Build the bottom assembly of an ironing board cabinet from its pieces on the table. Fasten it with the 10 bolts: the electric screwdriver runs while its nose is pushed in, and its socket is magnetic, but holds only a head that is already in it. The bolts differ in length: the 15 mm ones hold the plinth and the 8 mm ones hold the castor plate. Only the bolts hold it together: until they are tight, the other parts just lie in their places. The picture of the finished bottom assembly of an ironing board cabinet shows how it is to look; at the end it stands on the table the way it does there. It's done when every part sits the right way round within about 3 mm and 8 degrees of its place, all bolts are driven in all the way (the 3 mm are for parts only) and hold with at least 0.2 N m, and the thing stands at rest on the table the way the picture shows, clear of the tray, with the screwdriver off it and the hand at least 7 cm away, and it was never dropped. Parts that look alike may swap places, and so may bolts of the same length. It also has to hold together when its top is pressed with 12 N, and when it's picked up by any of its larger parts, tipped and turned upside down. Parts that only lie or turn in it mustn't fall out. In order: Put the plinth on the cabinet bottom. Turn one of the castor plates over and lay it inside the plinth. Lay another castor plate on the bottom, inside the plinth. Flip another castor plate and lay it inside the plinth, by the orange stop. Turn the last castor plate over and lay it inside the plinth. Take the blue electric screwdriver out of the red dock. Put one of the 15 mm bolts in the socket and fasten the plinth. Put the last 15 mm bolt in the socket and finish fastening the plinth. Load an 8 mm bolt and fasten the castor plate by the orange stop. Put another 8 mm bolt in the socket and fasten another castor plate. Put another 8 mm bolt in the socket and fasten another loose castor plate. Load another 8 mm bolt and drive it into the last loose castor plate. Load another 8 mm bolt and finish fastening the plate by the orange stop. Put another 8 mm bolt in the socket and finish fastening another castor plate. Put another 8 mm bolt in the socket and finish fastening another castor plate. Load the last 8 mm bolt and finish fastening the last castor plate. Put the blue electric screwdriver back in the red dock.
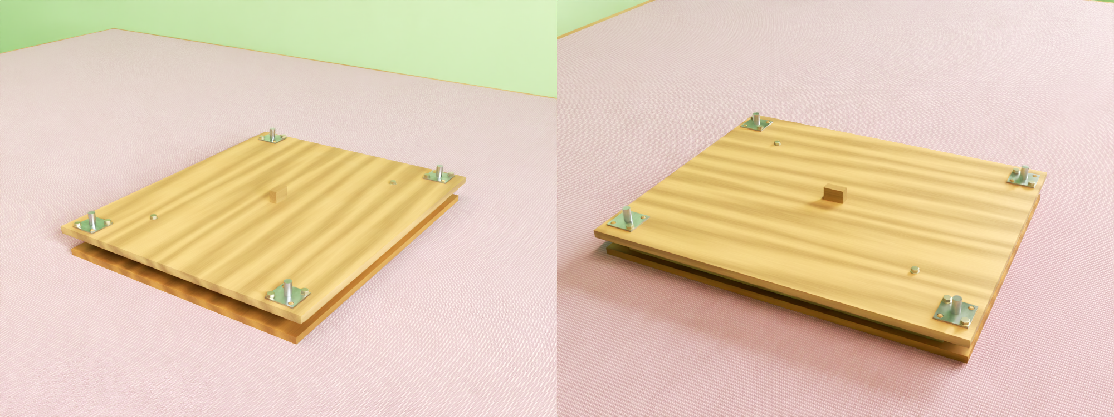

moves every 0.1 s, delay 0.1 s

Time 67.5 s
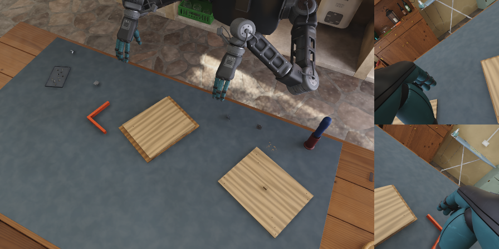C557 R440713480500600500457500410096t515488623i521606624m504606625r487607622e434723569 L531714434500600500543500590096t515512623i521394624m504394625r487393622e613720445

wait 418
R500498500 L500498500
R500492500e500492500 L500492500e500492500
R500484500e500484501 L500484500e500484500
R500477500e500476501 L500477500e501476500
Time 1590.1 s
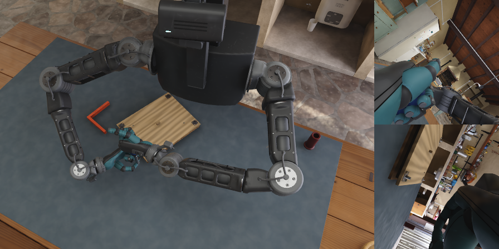C557 R451761373595520474527496596000t518539606i519550608m506543567r490541560e374709435 L443706386463491593592508537000t555400578i522467564m505470561r489472561e571705334

L508498509
Rt500502499i500499499 L508499509
L507499508
hold
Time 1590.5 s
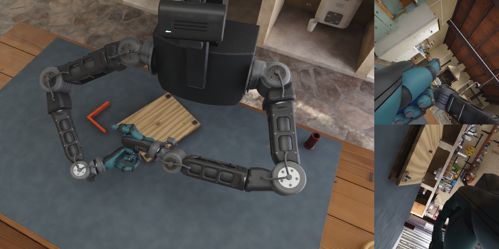C557 R451761373595520474527496596000t518540606i520549607m506543567r490541560e374709435 L446705389463491593592508537000t555400578i522467564m505470561r489472561e573705334

hold
Rt500502499
hold
hold
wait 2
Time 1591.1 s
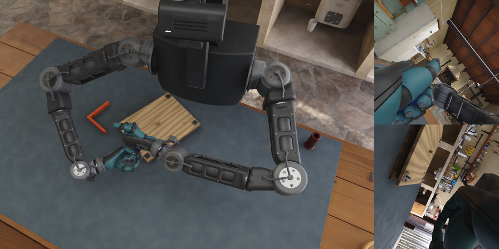C557 R451761373595520474527496596000t518540606i520550607m506543567r490541560e374709435 L447705390463491593592508537000t555400578i522467564m505470561r489472561e574706334

hold
hold
hold
hold
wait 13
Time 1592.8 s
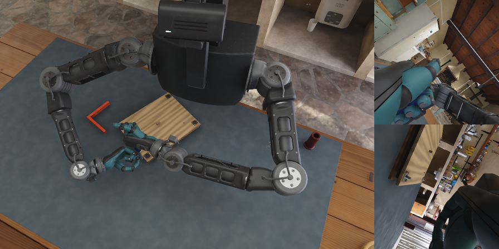C557 R451761373595520474527496596000t518540606i520550607m506543567r490541560e374709435 L447705390464491593592508537000t555400578i522467564m505470561r489472561e574706334

hold
B495501502
B484503506
B471505512
B459508517
B448511521
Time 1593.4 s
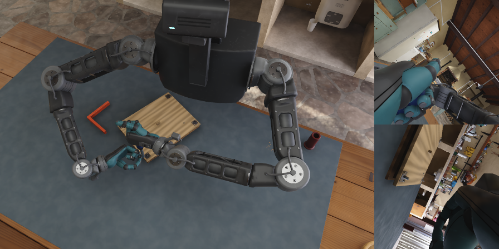C557 R454761376595520476525496597000t518540606i520550607m506543567r490541560e376709438 L450705394462491592592508539000t555400578i522467564m505470561r489472561e578706341

B441513524
B437514526
B436515526
B439517526
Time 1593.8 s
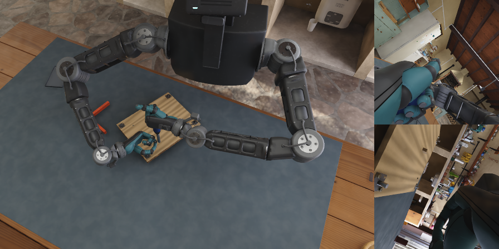C557 R469761394596520482519496598000t518540606i520550607m506543567r490541560e387709450 L464705412456491589589508545000t555400578i522467564m505470561r489472561e595706366

B444517524
B452515521
B461512516
B473509511
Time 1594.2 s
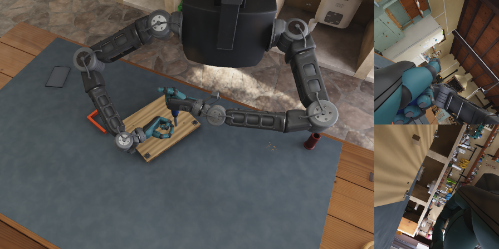C557 R486761413597520489512496599000t518540606i520550607m506543567r490541560e399709463 L479705430450491586586508551000t555400578i522467564m505470561r489472561e613706394

B486505506
hold
hold
hold
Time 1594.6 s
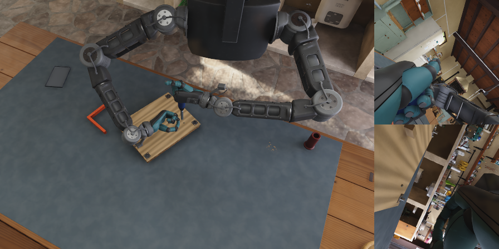C557 R491761420598520491510496599000t518540606i520550607m506543567r490541560e403709467 L484705436448491585584508553000t555400578i522467564m505470561r489472561e618706403

hold
hold
hold
hold
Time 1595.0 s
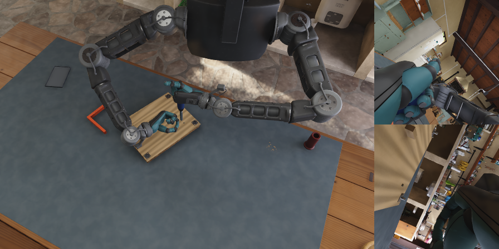C557 R490761419598520491510496599000t518540606i520550607m506543567r490541560e403709467 L483705436448491585585508553000t555400578i522467564m505470561r489472561e618706402

hold
hold
hold
hold
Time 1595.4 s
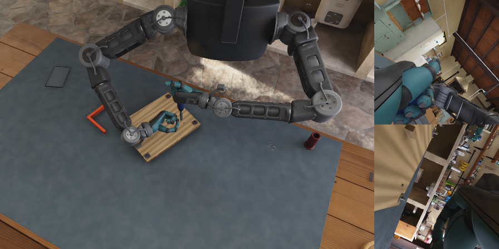C557 R490761419598520491510496599000t518540606i520550607m506543567r490541560e403709467 L483705436448491585585508553000t555400578i522467564m505470561r489472561e618706403

hold
hold
hold
hold
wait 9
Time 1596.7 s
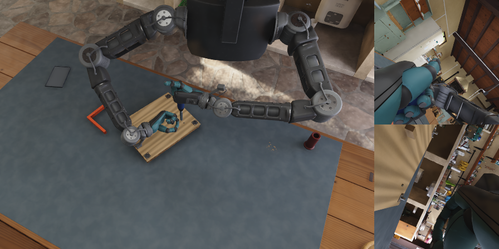C557 R490761419598520491510496599000t518540606i520550607m506543567r490541560e403709467 L483705436448491585585508553000t555400578i522467564m505470561r489472561e618706403

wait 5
R495500501503503501500 L502504502500498501500
R486500503508509504500 L506512505500495502500
R477501506514514507500m500500501 L511521510501491504500
R471502508518518508500t500501500i500502500m500500502r500500502 L515528514501486505500
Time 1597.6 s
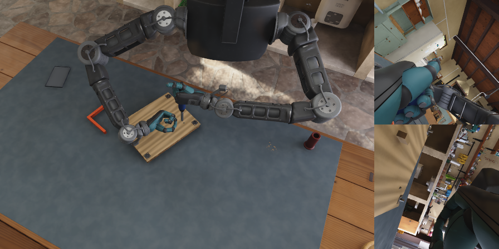C557 R486761419596525485518489598000t518540606i520550607m506543567r490541560e402708469 L485708437444490582582510557000t555400578i522467564m505470561r489472561e620711405

R470502507520519507500t500498500i499505500m500500502r500499505 L519530517501484504500
R472501507519519506500i499506501m500500502r500499505 L523527519500483500500
R474500505517518506500t500497501i499505501m500500502 L525522519499484498500
R471500505518519506500t500498500m500500502 L521520515499487496500
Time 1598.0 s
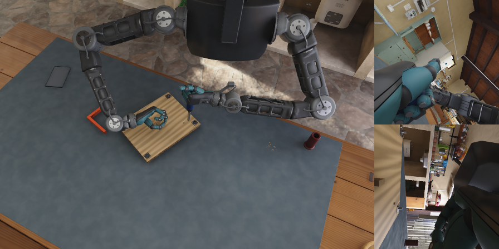C557 R474763422586540469545467583000t517538606i519555608m506543570r490540565e397699480 L493720443427487567566512574000t555400578i522467564m505470561r489472561e631736425

R467499506520520506500t500498500i500502500m500500502r500500501 L514520511499491495500
R464499506521522506500m500500502 L506517506499495496500
R465499506521523505500t500499500i500501500m500500502 L501513502500498498500
R466499505520523505500m500500502 L500507500
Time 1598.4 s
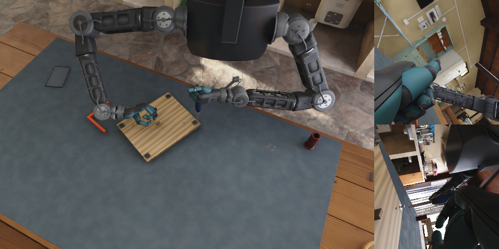C557 R460763424571558460569452553000t517536606i519558608m506543572r490540566e395689491 L498728447419491558558509581000t555400578i522467564m505470561r489472561e639745444

R467499505520523505500t500499500i499501500 L500503500
R467500506520524505500
R466500507520525504500t500498500i500502500
R466500507519525504500i500501500
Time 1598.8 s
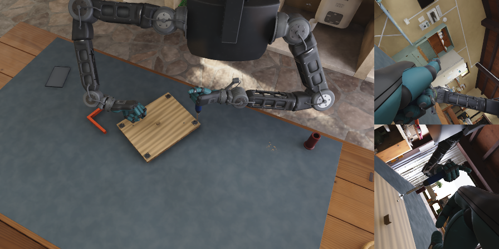C557 R445764426552575458584447511001t517535606i518559608m506543574r490540566e396678501 L498729447419491558558509581000t555400578i522467564m505470561r489472561e639746445

R467500507519525504500i500501500e507477520
R467500507518525503500
R466499507517526503500
R465499509517527503500
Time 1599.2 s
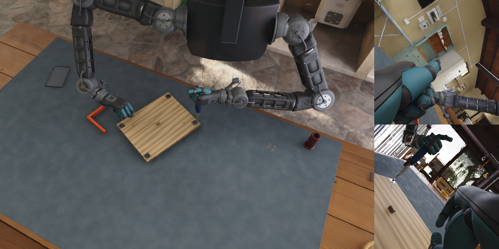C557 R431764430534587465582454467002t517534606i518560608m506543574r490540566e399668509 L498729447419491558558509581000t555400578i522467564m505470561r489472561e639746445

R465499509516527503500
R466499509515527503500
R465498509515528503500
R465497510514528502500
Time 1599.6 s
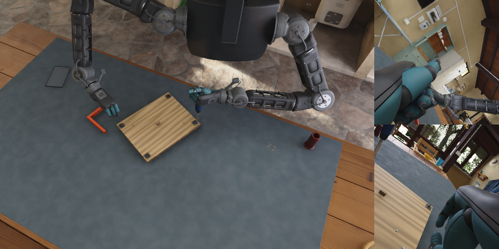C557 R416764434519595476563470428002t517534606i518560608m506543574r490540566e403658514 L498729447419491558558509581000t555400578i522467564m505470561r489472561e639746445

R464496510513529503500
R464496510512529503500
R465496511511529504500
R466496511510528504500
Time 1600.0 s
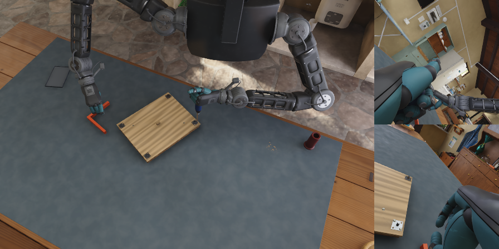C557 R400763439508599489528487405002t517534606i518560608m506543574r490540566e407649516 L497729447419491558558509581000t555400578i522467564m505470561r489472561e639746445

R467496512508527504500
R474497509506521503500
R483498506504514502500
R492499503502507502500
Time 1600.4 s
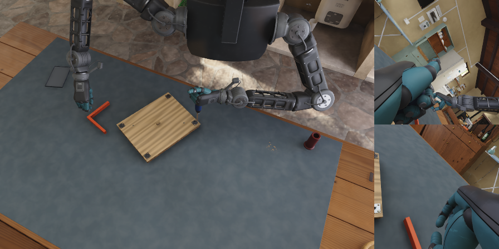C557 R388762443502600499495499400002t517534606i518560608m506543574r490540566e411643516 L497729447419491558558509581000t555400578i522467564m505470561r489472561e639746445

R497500501501503501500
R500500500
hold
hold
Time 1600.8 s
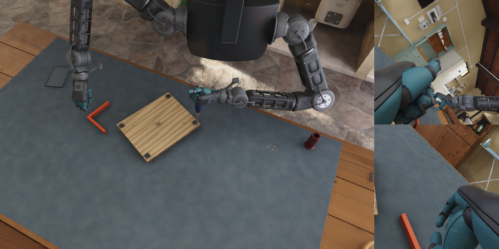C557 R387761444501600500490500400002t517534606i518560608m506543574r490540566e411642516 L498729447419491558558509581000t555400578i522467564m505470561r489472561e639746445

hold
hold
hold
hold
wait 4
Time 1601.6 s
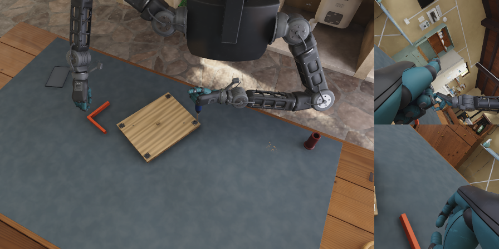C557 R387761444501600500490500400002t517534606i518560608m506543574r490540566e411641516 L497729447419491558558509581000t555400578i522467564m505470561r489472561e639746445

hold
hold
hold
hold
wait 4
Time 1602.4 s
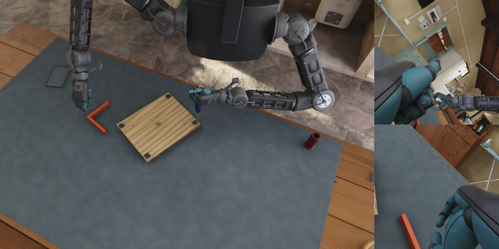C557 R387762444501600500490500400002t517534606i518560608m506543574r490540566e411641516 L497729447419491558558509581000t555400578i522467564m505470561r489472561e639746445

hold
hold
hold
hold
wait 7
